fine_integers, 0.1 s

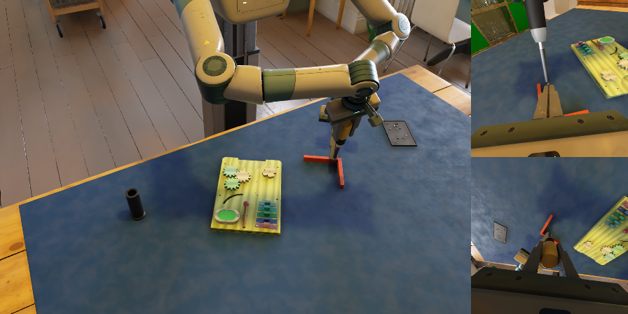R 598 6 1004, -26 23 -94, -23 -96 -17, 35. L 539 54 839, 60 -51 -62, -64 -76 0, 2. Base. Camera 1206 -673 1736, -64 34 -69, 47 88 0
59759,568,100360,-28871,2998,4309,3455,53916,5380,83915,24292,-8841,11725,177,0,0,0

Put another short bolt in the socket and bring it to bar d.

59759,559,100453,-28865,2996,4321,32,54085,5462,84176,24334,-8906,11754,0,-1,-1,-3
